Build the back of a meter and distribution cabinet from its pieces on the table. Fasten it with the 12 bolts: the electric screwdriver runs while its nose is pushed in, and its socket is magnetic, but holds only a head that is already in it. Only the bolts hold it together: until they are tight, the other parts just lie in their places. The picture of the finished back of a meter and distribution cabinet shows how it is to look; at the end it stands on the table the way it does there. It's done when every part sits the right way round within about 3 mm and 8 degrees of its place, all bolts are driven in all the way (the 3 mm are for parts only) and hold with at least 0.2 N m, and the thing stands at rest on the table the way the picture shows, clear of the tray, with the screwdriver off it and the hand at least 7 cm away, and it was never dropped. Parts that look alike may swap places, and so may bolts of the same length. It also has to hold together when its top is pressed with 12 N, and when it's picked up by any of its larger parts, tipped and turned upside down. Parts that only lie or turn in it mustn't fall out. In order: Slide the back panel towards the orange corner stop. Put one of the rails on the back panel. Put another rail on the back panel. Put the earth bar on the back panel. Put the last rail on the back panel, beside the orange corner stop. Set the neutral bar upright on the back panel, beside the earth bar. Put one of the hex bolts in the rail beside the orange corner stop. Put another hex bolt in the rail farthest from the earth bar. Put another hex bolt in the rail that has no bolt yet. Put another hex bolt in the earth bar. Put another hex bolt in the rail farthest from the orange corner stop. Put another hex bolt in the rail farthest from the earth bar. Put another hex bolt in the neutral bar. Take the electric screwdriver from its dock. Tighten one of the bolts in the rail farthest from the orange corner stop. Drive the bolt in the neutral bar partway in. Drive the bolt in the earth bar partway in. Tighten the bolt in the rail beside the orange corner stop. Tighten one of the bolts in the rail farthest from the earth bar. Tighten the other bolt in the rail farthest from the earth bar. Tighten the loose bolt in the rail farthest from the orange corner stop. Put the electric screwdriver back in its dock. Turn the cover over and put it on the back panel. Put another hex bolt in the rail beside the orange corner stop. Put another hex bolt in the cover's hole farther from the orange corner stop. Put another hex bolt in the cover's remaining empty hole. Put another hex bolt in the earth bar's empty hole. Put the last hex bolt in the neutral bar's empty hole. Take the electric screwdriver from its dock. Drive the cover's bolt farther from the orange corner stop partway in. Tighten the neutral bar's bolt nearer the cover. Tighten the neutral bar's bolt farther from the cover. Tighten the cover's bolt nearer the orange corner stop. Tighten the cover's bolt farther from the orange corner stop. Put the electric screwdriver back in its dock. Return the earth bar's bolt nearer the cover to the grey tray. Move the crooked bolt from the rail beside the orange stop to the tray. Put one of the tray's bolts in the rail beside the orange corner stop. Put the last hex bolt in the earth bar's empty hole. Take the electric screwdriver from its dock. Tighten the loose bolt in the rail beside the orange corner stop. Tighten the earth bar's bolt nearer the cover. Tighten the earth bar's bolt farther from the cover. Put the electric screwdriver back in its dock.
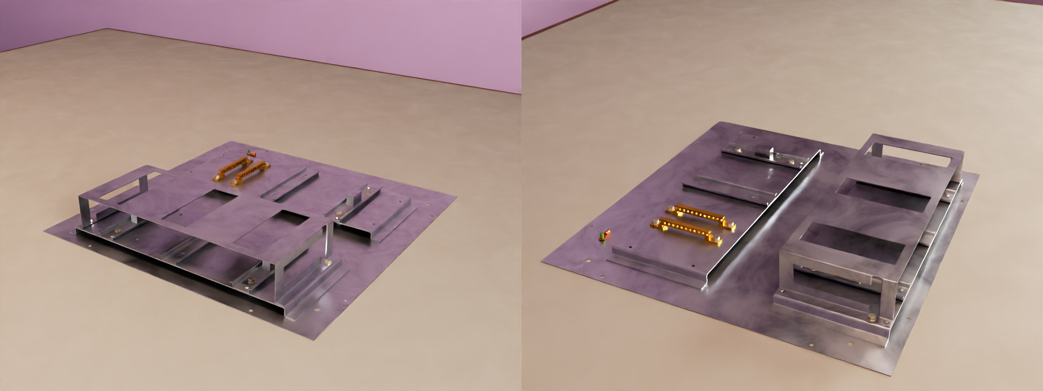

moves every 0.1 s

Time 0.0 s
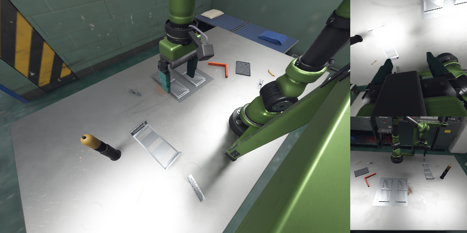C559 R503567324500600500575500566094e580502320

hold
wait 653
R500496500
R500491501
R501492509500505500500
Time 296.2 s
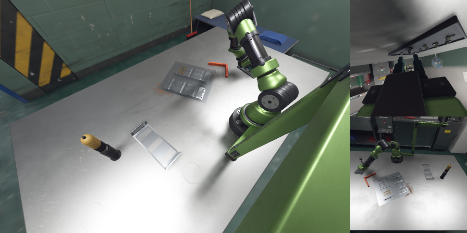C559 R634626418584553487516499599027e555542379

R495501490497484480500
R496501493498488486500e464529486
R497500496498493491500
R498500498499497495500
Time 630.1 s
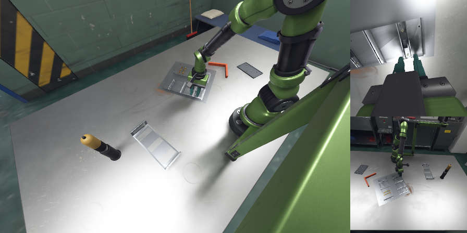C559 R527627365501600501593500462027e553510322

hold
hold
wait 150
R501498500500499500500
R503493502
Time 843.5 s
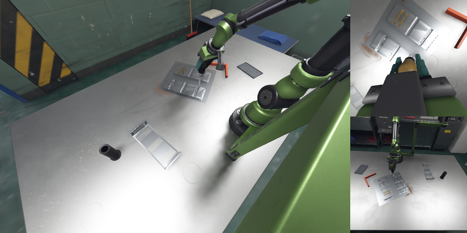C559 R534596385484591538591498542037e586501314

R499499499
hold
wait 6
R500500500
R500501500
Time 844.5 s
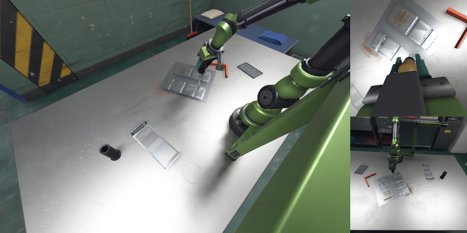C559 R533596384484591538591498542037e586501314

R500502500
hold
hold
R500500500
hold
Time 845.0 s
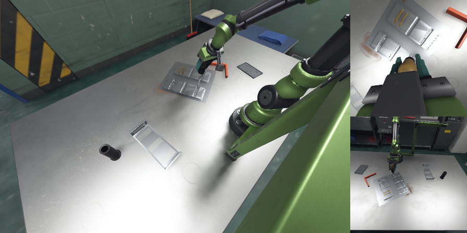C559 R533597384484591538591498542037e586501314

hold
hold
hold
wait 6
R500500499
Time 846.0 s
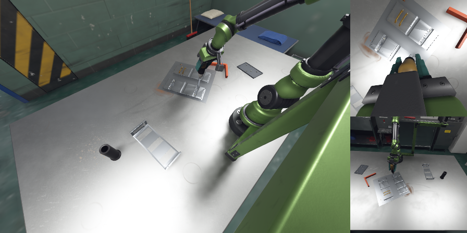C559 R533597385484591538591498542037e586501315

R500501500
R500503500
R500504500
R500505500
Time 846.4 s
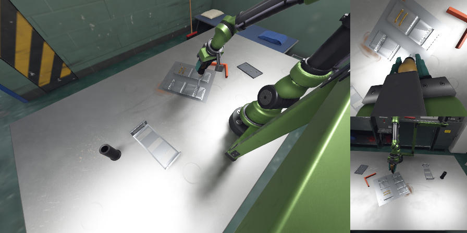C559 R533597385485591538591498542037e586501315

R500505500
R501505500
hold
hold
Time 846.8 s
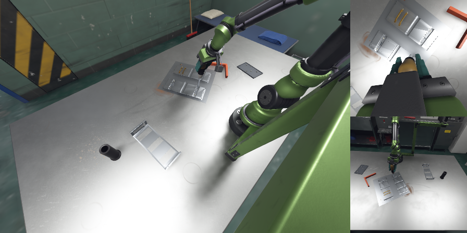C559 R533598385485591538591498542037e586501316

hold
hold
hold
hold
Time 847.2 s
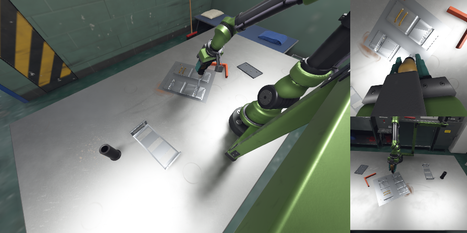C559 R533598385485591538591498542037e586501316

hold
hold
hold
R500504500
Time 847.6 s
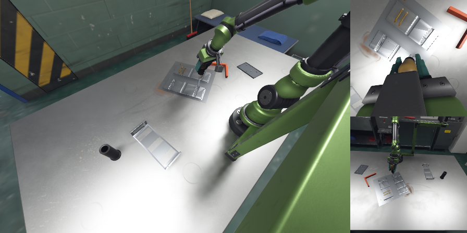C559 R533598385485591538591498542037e586501316

hold
hold
R501504499
hold
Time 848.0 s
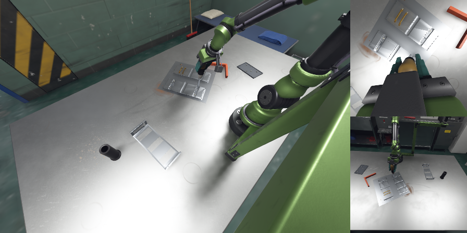C559 R533598385485591538591498542037e585501316

hold
hold
hold
R500504500
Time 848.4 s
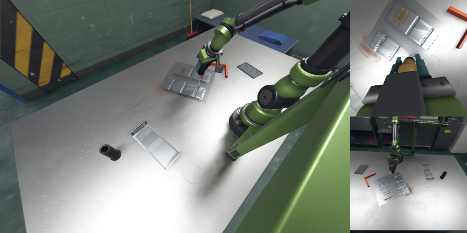C559 R533598384485591539591498542037e585501316

hold
hold
R500504500
hold
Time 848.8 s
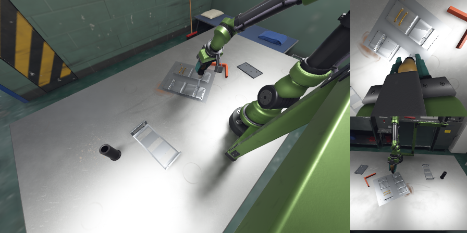C559 R533598385485591538591497542037e585501316

hold
R501504500
hold
hold
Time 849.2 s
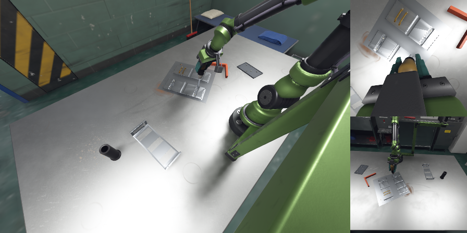C559 R533599385485591538591498542037e585501317

hold
hold
hold
hold
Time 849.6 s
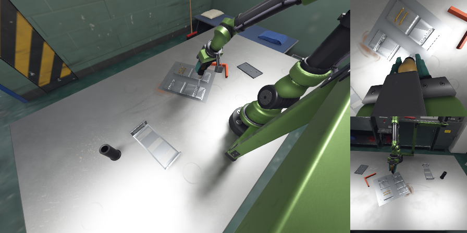C559 R533599385485591538591498542037e585501317

hold
hold
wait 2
R501502499
R500500499
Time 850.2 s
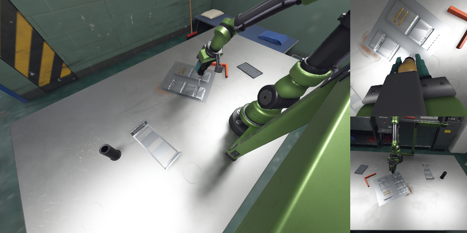C559 R533598385485591538591498542037e585501316

R500499499
R500498499
R500499499499500501500
R500498500
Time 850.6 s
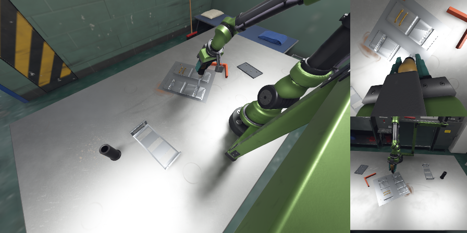C559 R533598384484591539591498542037e586501315

hold
hold
R499497499
hold
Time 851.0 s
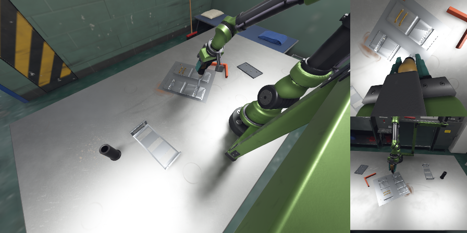C559 R533597384484591538591498542037e586501315

R500497500
R501496500
R500494500
R500492500e498501491
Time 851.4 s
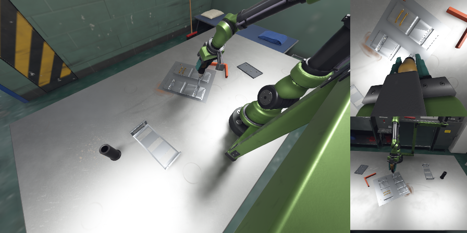C559 R533596384484591538591499542037e586501314

R501492500
R501494500
R499496500
R500498500
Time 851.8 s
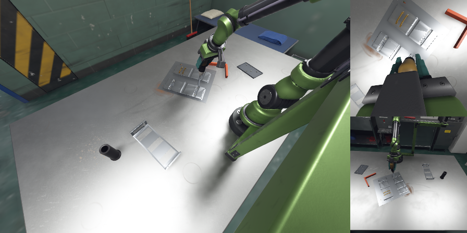C559 R533593384484591538591499542037e586502311

hold
hold
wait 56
R498498500500499500500
R494497502500497500500
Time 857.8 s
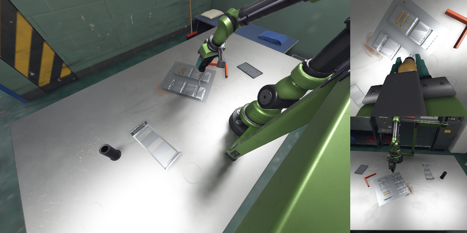C559 R533593384484591538591499542037e586502311

R486496504500493500500
R477494507500487500500
R468494512500482500500
R458495516500477500500
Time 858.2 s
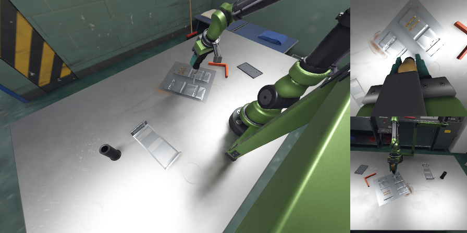C559 R523591388478591534581498558037e585501321

R452497518501474501500
R450501518501474501500
R454503517500476500500
R461504514500479500500
